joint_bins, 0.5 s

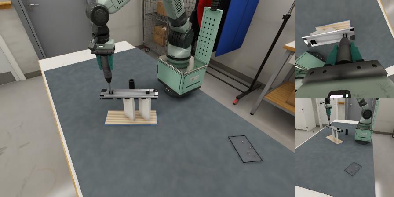R joints -16 26 -16 92 8 62 121, 497 10 1110, 1 -1 -100, 84 -54 1, 36. Camera 703 676 1482, -42 -64 -65, -84 55 0

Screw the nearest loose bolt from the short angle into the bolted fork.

129 129 128 127 128 129 127 2
